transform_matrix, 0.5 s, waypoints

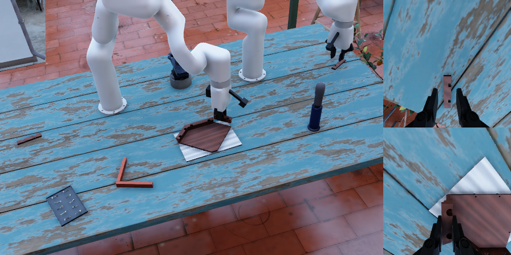R 353 81 68, 1 -1 -100, 75 -66 1, 16. L 148 707 76, 0 0 -100, -86 -51 0, 32. Camera 1536 -289 1113, -73 15 -67, 27 96 -7
right matrix: 0.659 0.752 0.006 0.353 0.752 -0.659 -0.008 0.081 -0.002 0.009 -1.000 0.068; gripper: 0.016
left matrix: 0.511 -0.860 -0.002 0.148 -0.860 -0.511 -0.001 0.707 0.000 0.002 -1.000 0.076; gripper: 0.032

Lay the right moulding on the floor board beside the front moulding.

right matrix: 0.660 0.752 0.006 0.355 0.752 -0.660 0.001 0.083 0.005 0.004 -1.000 0.056; gripper: 0.000
left matrix: 0.511 -0.860 -0.002 0.148 -0.860 -0.511 0.000 0.707 -0.001 0.002 -1.000 0.076
